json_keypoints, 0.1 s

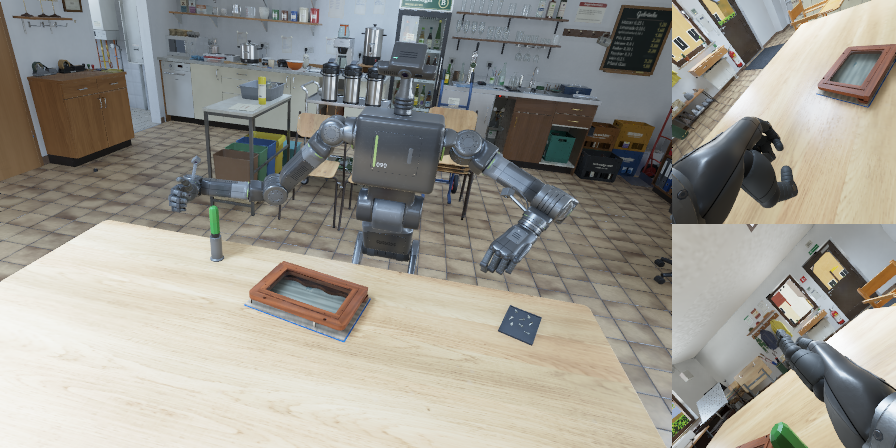R 329 -593 234, 48 88 -1, 85 -46 26, 0, tips 64 96 79, 23 81 105, 5 84 111, -13 78 105, -32 68 91. L 432 307 226, -12 -13 -98, -78 63 1, 13, tips 17 -27 106, 18 -67 107, 7 -44 74, -10 -40 66, -21 -39 59. Base. Camera 1392 79 779, -87 -17 -45, -23 97 7
{"right": {"points": [271.4, -698.7, 235.1, 320.0, -588.6, 231.8, 337.0, -597.8, 237.0], "thumb": [64.0, 95.5, 79.4], "index": [23.2, 80.5, 105.0], "middle": [4.6, 84.0, 110.8], "ring": [-12.8, 78.4, 105.4], "little": [-31.8, 68.3, 90.9]}, "left": {"points": [446.5, 322.8, 344.0, 419.4, 317.4, 226.1, 445.5, 296.5, 225.8], "thumb": [17.0, -27.0, 106.0], "index": [17.8, -66.9, 107.3], "middle": [6.5, -43.8, 73.9], "ring": [-9.7, -40.2, 65.9], "little": [-20.8, -38.9, 59.5]}, "base": [0.0, 0.0, 0.000]}

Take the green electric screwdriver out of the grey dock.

{"right": {"points": [266.7, -671.9, 193.3, 315.6, -561.9, 190.4, 332.5, -571.1, 195.7], "thumb": [64.8, 95.0, 79.5], "index": [22.8, 80.3, 104.5], "middle": [4.5, 84.3, 111.0], "ring": [-13.2, 77.6, 105.8], "little": [-31.9, 68.4, 91.0]}, "left": {"points": [446.5, 323.1, 344.0, 419.4, 317.6, 226.0, 445.4, 296.7, 225.7], "thumb": [16.9, -26.8, 106.0], "index": [17.7, -67.0, 107.3], "middle": [6.6, -43.4, 73.5], "ring": [-9.8, -40.1, 65.3], "little": [-20.7, -38.9, 59.5]}, "base": [0.0, -0.1, 0.000]}
